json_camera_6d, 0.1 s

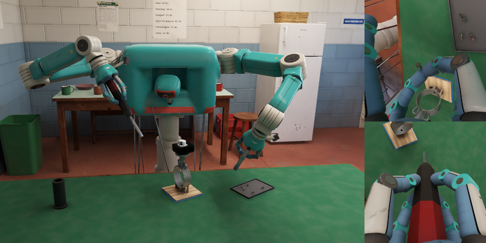R -215 -75 1120, 50 86 0, -57 33 -75, 21, tips 0 -17 123, 18 0 123, 0 18 123, -16 0 123. L 232 129 1238, -30 67 68, 83 54 -17, 0, tips 0 5 111, 76 0 122, 0 -6 111, -81 0 120. Base. Camera 587, 1 -96 -27
{"right": {"position": [-0.215, -0.075, 1.120], "rotation": [0.649, -0.376, -0.661, -0.572, 0.333, -0.750], "gripper": 0.021, "thumb": [0.000, -0.017, 0.123], "index": [0.018, 0.000, 0.123], "middle": [0.000, 0.018, 0.123], "ring": [-0.016, 0.000, 0.123]}, "left": {"position": [0.232, 0.129, 1.238], "rotation": [0.478, -0.509, 0.716, 0.825, 0.539, -0.168], "gripper": 0.000, "thumb": [0.000, 0.005, 0.111], "index": [0.076, 0.000, 0.122], "middle": [0.000, -0.006, 0.111], "ring": [-0.081, 0.000, 0.120]}, "base": [0.000, 0.000, 0.000]}

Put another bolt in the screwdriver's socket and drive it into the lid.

{"right": {"position": [-0.179, -0.080, 1.133], "rotation": [0.668, -0.491, -0.559, -0.451, 0.330, -0.829], "gripper": 0.006, "thumb": [0.001, 0.005, 0.109], "index": [-0.012, -0.002, 0.102], "middle": [0.003, -0.013, 0.103], "ring": [0.013, -0.003, 0.104]}, "left": {"position": [0.227, 0.120, 1.236], "rotation": [0.352, -0.587, 0.730, 0.861, 0.509, -0.006], "gripper": 0.000, "thumb": [0.000, -0.002, 0.105], "index": [0.076, 0.000, 0.122], "middle": [0.000, 0.007, 0.100], "ring": [-0.085, 0.000, 0.117]}, "base": [0.000, 0.000, 0.000]}
